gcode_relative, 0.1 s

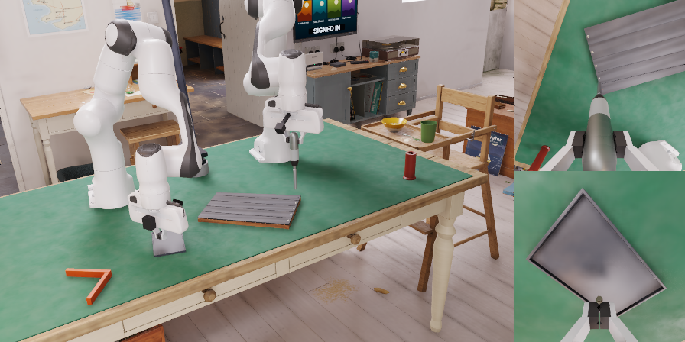R 482 -336 40, 0 0 -100, 88 48 0, 2. L 509 143 251, 1 0 -100, -86 -50 0, 30. Camera 1823 -745 797, -81 45 -38, 51 86 -5

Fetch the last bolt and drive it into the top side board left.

T1 G91 G1 X0.0 Y0.0 Z0.0 A0.0 B0.0 C0.0 S0.4
T2 G91 G1 X0.0 Y0.0 Z0.0 A0.0 B0.0 C0.0 S0.2
